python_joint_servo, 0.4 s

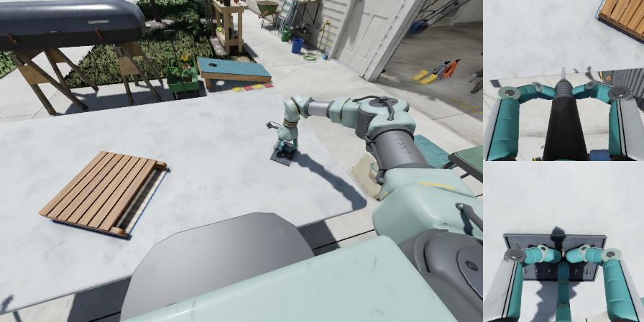R joints 84 42 -108 66 -108 81 -108, 582 -362 769, 0 0 -100, 31 -95 0, 11, tips 0 -13 133, 12 7 133, -12 7 133. L joints 142 74 -125 40 -149 142 -159, 320 750 1087, 0 0 -100, 43 -90 0, 28, tips 0 23 132, 18 -11 133, -19 -12 133. Torso joints 322. Base. Head -15 50. Camera 100 -18 1352, 61 -17 -77, -26 -97 0
right.servo_j([1.468, 0.731, -1.882, 1.147, -1.886, 1.410, -1.882])
right.gripper.move(0.011)
right.move_thumb(0.000, -0.013, 0.133)
right.move_index(0.012, 0.007, 0.133)
right.move_middle(-0.012, 0.007, 0.133)
left.servo_j([2.484, 1.293, -2.187, 0.702, -2.599, 2.470, -2.770])
left.gripper.move(0.028)
left.move_thumb(0.000, 0.023, 0.132)
left.move_index(0.018, -0.011, 0.133)
left.move_middle(-0.019, -0.012, 0.133)
torso.move(0.322)
base.move(0.000, 0.000, 0.000)
head.move(-0.262, 0.881)

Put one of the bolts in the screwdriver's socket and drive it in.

right.servo_j([1.454, 0.724, -1.881, 1.127, -1.880, 1.401, -1.898])
right.gripper.move(0.002)
right.move_thumb(0.000, -0.008, 0.133)
right.move_index(0.008, 0.004, 0.133)
right.move_middle(-0.008, 0.004, 0.133)
left.servo_j([2.488, 1.292, -2.189, 0.702, -2.602, 2.473, -2.771])
left.gripper.move(0.013)
left.move_thumb(0.000, 0.011, 0.126)
left.move_index(-0.005, -0.002, 0.115)
left.move_middle(0.005, -0.003, 0.115)
head.move(-0.260, 0.881)
